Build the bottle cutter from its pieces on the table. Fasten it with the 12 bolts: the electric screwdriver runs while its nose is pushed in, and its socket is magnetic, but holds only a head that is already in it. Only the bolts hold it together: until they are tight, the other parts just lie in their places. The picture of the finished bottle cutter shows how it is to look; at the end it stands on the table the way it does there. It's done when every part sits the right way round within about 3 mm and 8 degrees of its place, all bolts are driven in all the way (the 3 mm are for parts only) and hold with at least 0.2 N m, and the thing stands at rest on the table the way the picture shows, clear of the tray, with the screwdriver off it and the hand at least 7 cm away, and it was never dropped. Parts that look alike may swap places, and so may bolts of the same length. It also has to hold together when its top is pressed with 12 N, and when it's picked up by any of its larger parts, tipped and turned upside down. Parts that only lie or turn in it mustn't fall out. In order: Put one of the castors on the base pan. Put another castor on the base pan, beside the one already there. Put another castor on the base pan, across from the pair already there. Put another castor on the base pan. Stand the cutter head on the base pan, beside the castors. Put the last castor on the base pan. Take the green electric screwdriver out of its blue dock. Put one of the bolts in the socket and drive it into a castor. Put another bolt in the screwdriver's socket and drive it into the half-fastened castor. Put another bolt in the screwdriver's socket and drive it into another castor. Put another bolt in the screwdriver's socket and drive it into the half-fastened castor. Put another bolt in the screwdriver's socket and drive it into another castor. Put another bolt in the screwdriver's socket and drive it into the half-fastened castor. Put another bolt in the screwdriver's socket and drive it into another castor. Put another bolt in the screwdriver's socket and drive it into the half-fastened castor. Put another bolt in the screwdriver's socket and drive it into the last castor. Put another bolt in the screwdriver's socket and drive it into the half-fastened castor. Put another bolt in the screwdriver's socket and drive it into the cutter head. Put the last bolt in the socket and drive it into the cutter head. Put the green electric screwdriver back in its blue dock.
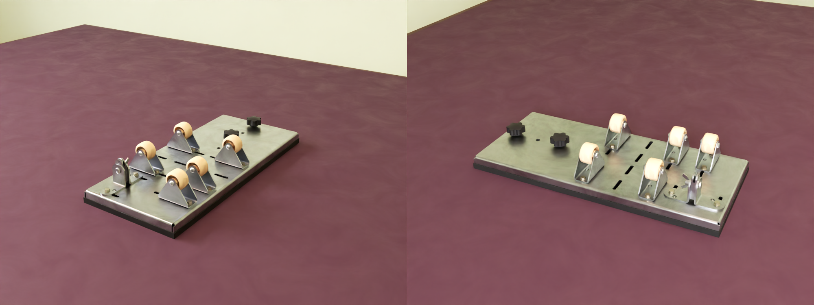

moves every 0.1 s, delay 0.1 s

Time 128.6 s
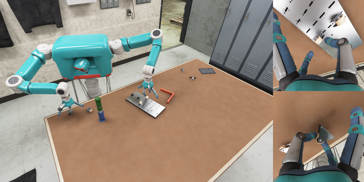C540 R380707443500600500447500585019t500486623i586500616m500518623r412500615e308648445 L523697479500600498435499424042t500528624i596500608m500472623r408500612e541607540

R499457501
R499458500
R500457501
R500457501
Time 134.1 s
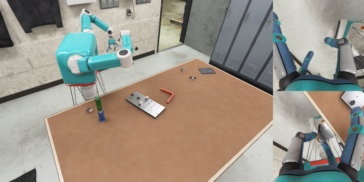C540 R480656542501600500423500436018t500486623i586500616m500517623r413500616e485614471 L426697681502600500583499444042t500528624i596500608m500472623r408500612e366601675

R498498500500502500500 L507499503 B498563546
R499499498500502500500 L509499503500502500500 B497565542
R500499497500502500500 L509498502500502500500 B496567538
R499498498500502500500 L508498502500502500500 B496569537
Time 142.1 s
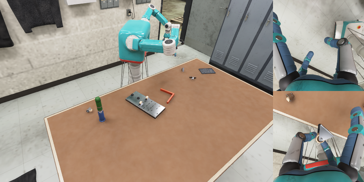C540 R583657579501600499401501483018t500486623i586500616m500517623r412500615e560615511 L597697729501600499550499413042t500528624i596500608m500472623r408500612e543606762

R499518461500525500500
R498520456500527500500
R497521454500529500500
R497520454500529500500
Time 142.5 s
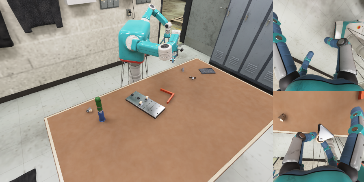C540 R583665563501600500401501517018t500486623i586500616m500517623r411500615e551619498 L598697728501600499550499413042t500528624i596500608m500472623r408500612e543607762

R497520455500529500500
R496520454500529500500
R496520453499529500500
R498520454499529500500
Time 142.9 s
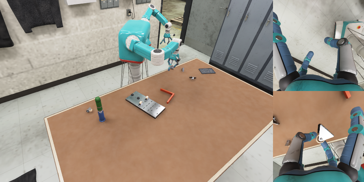C540 R582675542500600500418500558018t500486623i586500616m500517623r411500615e536622486 L598697728501600499550499413042t500528624i596500608m500472623r408500612e543607762

R499521454500528500500
R498521454500528500500t500504498
R498521454500529500500
R498521454500529500500
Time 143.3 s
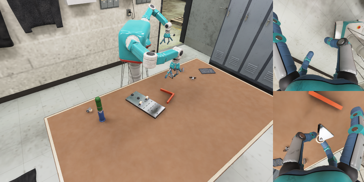C540 R581685522500600499450500587018t500486623i586500616m500517623r411500615e523623480 L597697728501600499550499413042t500528624i596500608m500472623r408500612e543607762

R497521454500529500500
R497520453499529500500e484499495
R497520453499529500500
R498520455500528499500
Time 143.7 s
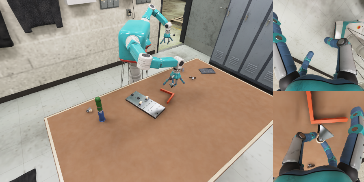C540 R580695502499600500492500600018t500486623i586500616m500517623r411500615e515624477 L597697728502600499550499413042t500528624i596500608m500472623r408500612e543606762

R498521455500528500500
R498519455499528500500
R499518459499526500500
R499515467500521500500
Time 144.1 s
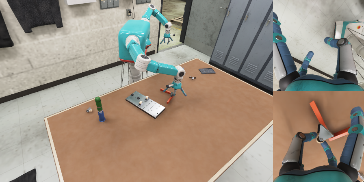C540 R580704482499600500534501594018t500486623i586500616m500517623r411500615e512627476 L597697728502600499550499413042t500528624i596500608m500472623r408500612e543606762

R499512477500515500500
R499509489499508499500
R499507496
R499505499500500500500
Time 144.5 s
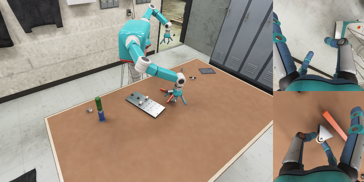C540 R579710471500600499555501583018t500486623i586500616m500517623r411500615e512630476 L597697728502600499550499413042t500528624i596500608m500472623r408500612e543606762

R500502500
hold
hold
hold
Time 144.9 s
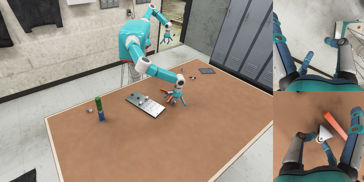C540 R579712471499600500555501583018t500486623i586500616m500517623r411500615e513631476 L597697728502600499550499413042t500528624i596500608m500472623r408500612e543606762

hold
hold
hold
hold
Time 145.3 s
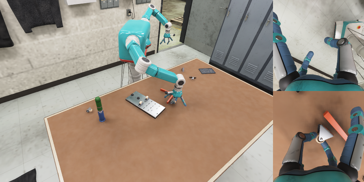C540 R579712471499600499555501583018t500486623i586500616m500517623r411500615e513631476 L597697728502600499550499413042t500528624i596500608m500472623r408500612e543606762

hold
hold
hold
hold
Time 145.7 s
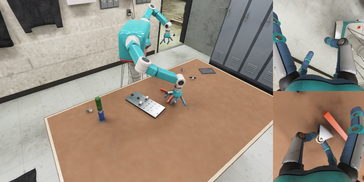C540 R579712471499600499555501583018t500486623i586500616m500517623r411500615e513631476 L597697728502600499550499413042t500528624i596500608m500472623r408500612e543606762

hold
hold
hold
hold
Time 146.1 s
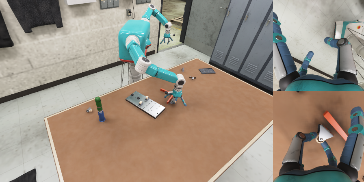C540 R579712471500600499555501583018t500486623i586500616m500517623r411500615e513631476 L597697728502600499550499413042t500528624i596500608m500472623r408500612e543606762

R496500502
R492501505
R491500505
R493498504
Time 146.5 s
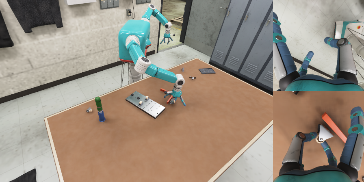C540 R578713472500600499555501583018t500486623i586500616m500517623r411500615e512631476 L597697728501600499550499413042t500528624i596500608m500472623r408500612e543606762

R496495502
R497493502
R497492502
R496492502
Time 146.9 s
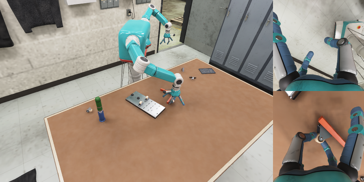C540 R576712473500600499555501583018t500486623i586500616m500517623r411500615e510630476 L597697728501600499550499413042t500528624i596500608m500472623r408500612e543606762

R496493502
R496493502
R495493503
R495494503
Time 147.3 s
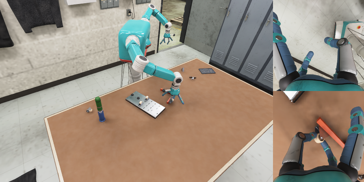C540 R575709474500600499555501583018t500486623i586500616m500517623r411500615e508628475 L597697728502600499550499413042t500528624i596500608m500472623r408500612e543606762

R495495503
R495496504
R495497503
R496497502
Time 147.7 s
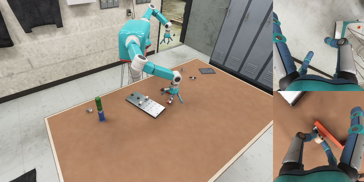C540 R573708476500600499555501583018t500486623i586500616m500517623r411500615e506626475 L597697728502600499550499413042t500528624i596500608m500472623r408500612e543606762

R498496501
R500494500
R502488499501501500500
R503482498501502499500
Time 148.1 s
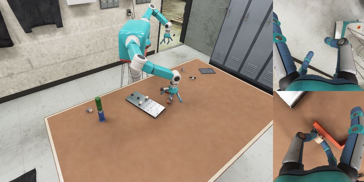C540 R572707476500600499555501583018t500486623i586500616m500517623r411500615e505625475 L597697728502600499550499413042t500528624i596500608m500472623r408500612e543606762

R497479495500503499500
R488478492500505500500
R476485486501505499500
R463495479502505499500
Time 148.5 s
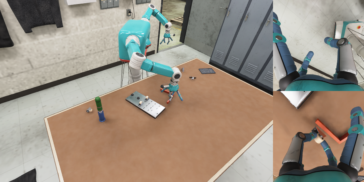C540 R570699474500600500559500580018t500486623i586500616m500517623r411500615e502621475 L597697728501600499550499413042t500528624i596500608m500472623r408500612e543606762

R456502475502506499500
R457503474501506499500
R464503478501505499500
R472504483501504500500
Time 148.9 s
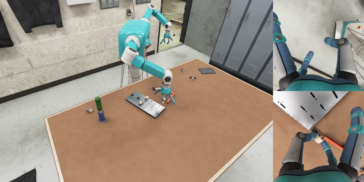C540 R553699464502600502566497575018t500486623i586500616m500517623r411500615e489613476 L597697728502600499550499413042t500528624i596500608m500472623r408500612e543606762

R483505489
R492507495500501500500
R498506500
R500504501
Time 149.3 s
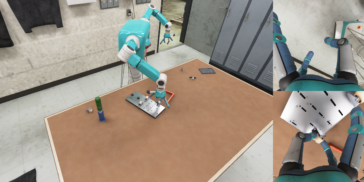C540 R545702459502600503569496573018t500486623i586500616m500517623r411500615e486610476 L597697728502600499550499413042t500528624i596500608m500472623r408500612e543606762

hold
hold
hold
hold
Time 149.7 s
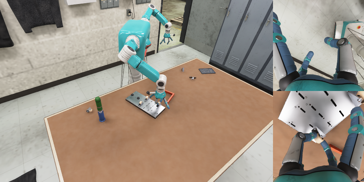C540 R545704459502600503569496572018t500486623i586500616m500517623r411500615e486611476 L597697728502600499550499413042t500528624i596500608m500472623r408500612e543606762

hold
hold
hold
hold
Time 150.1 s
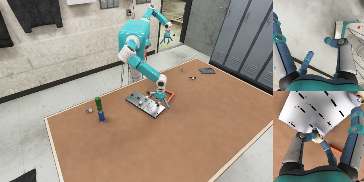C540 R545704459502600503569496572018t500486623i586500616m500517623r411500615e486611476 L597697728502600499550499413042t500528624i596500608m500472623r408500612e543606762

hold
hold
R499499500
hold
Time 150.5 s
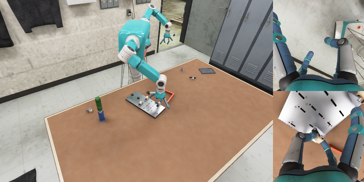C540 R545704459502600503569496572018t500486623i586500616m500517623r411500615e486611476 L597697728502600499550499413042t500528624i596500608m500472623r408500612e543606762

hold
hold
hold
hold
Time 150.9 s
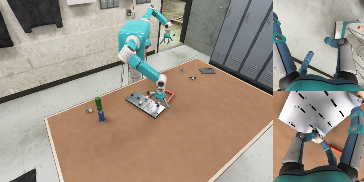C540 R545704459502600503569496572018t500486623i586500616m500517623r411500615e486611476 L597697728502600499550499413042t500528624i596500608m500472623r408500612e543606762

R501500500497498501500
R502503501494497502500
R502504501495497502500
R501502500
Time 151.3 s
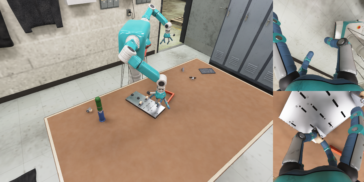C540 R546705459501600499567500574018t500486623i586500616m500517623r411500615e487612476 L597697728502600499550499413042t500528624i596500608m500472623r408500612e543606762

R500501500
R499501500
hold
R500500500
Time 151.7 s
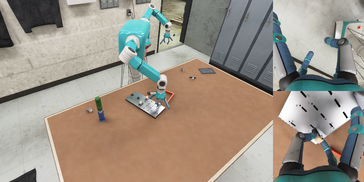C540 R546706459500600497566502575018t500486623i586500616m500517623r411500615e488613476 L597697728502600499550499413042t500528624i596500608m500472623r408500612e543606762

hold
hold
hold
hold
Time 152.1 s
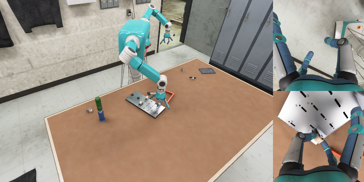C540 R546707459500600497566502575018t500486623i586500616m500517623r411500615e488613476 L597697729502600499550499413042t500528624i596500608m500472623r408500612e543606762

hold
hold
hold
hold
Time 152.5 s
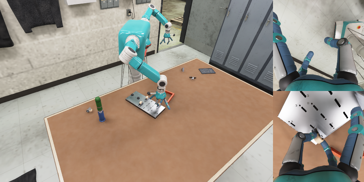C540 R546707459500600497566502575018t500486623i586500616m500517623r411500615e488613476 L597697729502600499550499413042t500528624i596500608m500472623r408500612e543606762

hold
hold
hold
hold
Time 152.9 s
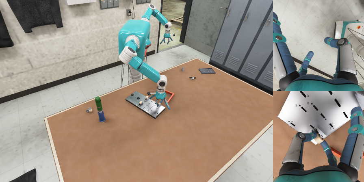C540 R546707459500600497566502575018t500486623i586500616m500517623r411500615e488613476 L597697729502600499550499413042t500528624i596500608m500472623r408500612e543606762

hold
hold
Rt500502499m500497499r499500499
Rt500501500m500499500r499500500
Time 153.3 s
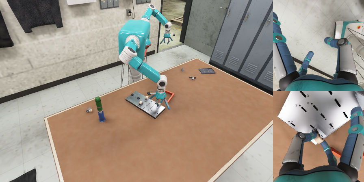C540 R546707459500600497566502575018t500486623i586500616m500517623r411500615e488613476 L597697729502600499550499413042t500528624i596500608m500472623r408500612e543606762

Rt500499500m500501500
Rt500497500m500503500
Rt500496500m500504500r499500500
Rt500492500i502500499m500507500
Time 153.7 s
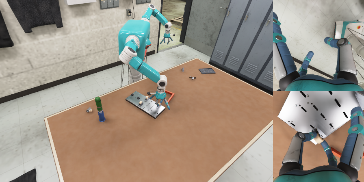C540 R546707459500600497566502575021t500484623i586500616m500518623r411500615e488613476 L597697728502600499550499413042t500528624i596500608m500472623r408500612e543606762

Rt500489500i506500496m500509500r496500497
Ri507500495m500507500r496500496
Ri507500495m500504500r494500495
Ri505500496r497500497
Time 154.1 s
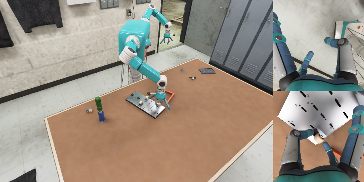C540 R546707459500600497566502575039t500474623i591500613m500526623r409500613e488613476 L597697728502600499550499413042t500528624i596500608m500472623r408500612e543606762

R499496500r497500497
R499488500i501500499r497500497
R500481500i503500498r494500495
R500479501
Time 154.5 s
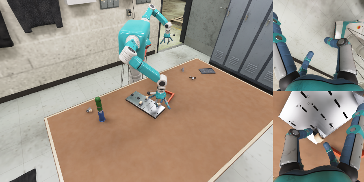C540 R546705459500600497566502575042t500472623i594500611m500527623r409500613e487612476 L597697728502600499550499413042t500528624i596500608m500472623r408500612e543606762

R499481501i502500498
R499486500r498500498
R499490500
R500494500
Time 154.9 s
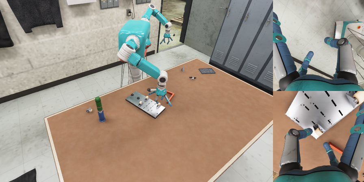C540 R546698459500600497566502575042t500472623i596500608m500527623r403500608e485608477 L597697729502600499550499413042t500528624i596500608m500472623r408500612e543606762

R500496500r499500499
R500497500r498500498
hold
hold
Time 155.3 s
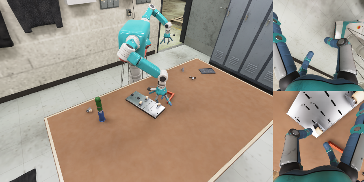C540 R546696459500600497566502575042t500472623i596500608m500527623r405500610e485608477 L597697728502600499550499413042t500528624i596500608m500472623r408500612e543606762

hold
hold
hold
hold
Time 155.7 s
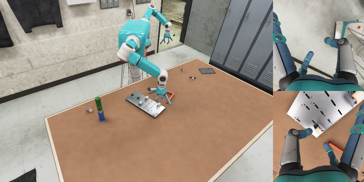C540 R546696459500600497566502575042t500472623i596500608m500527623r405500610e485608477 L597697728502600499550499413042t500528624i596500608m500472623r408500612e543606762

hold
hold
hold
hold
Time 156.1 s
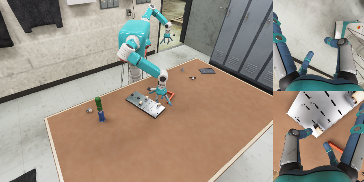C540 R546696459500600497566502575042t500472623i596500608m500527623r405500610e485608477 L597697728502600499550499413042t500528624i596500608m500472623r408500612e543606762

hold
hold
hold
hold
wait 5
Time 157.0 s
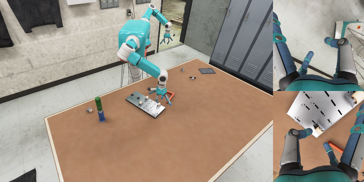C540 R546696459500600497566502575042t500472623i596500608m500527623r405500610e485608477 L597697728502600499550499413042t500528624i596500608m500472623r408500612e543606762

hold
hold
hold
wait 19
R502499505500498500500
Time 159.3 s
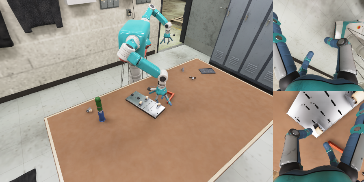C540 R546696459500600497566502575042t500472623i596500608m500527623r405500610e485608477 L597697728502600499550499413042t500528624i596500608m500472623r408500612e543606762

R507499513500493500500
R514499523500488500500
R520499532500483500500
R524500539500480501500
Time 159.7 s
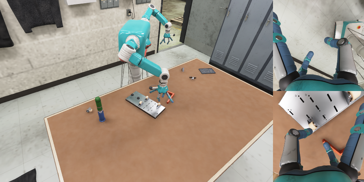C540 R550697466500600497556502583042t500472623i596500608m500527623r405500610e486609477 L597697728502600499550499413042t500528624i596500608m500472623r408500612e543606762

R525500542500478501500
R526500544500477500500e523514497
R526500544500477500500
R526499544500477501500
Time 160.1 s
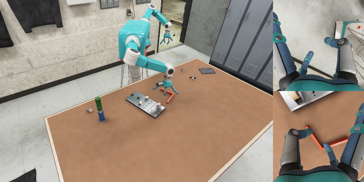C540 R562697485500600497526503597042t500472623i596500608m500527623r405500610e494615475 L597697728502600499550499413042t500528624i596500608m500472623r408500612e543606762

R526500545500476501500
R527500545500477500500
R526499544501477500500
R526499544501477500500
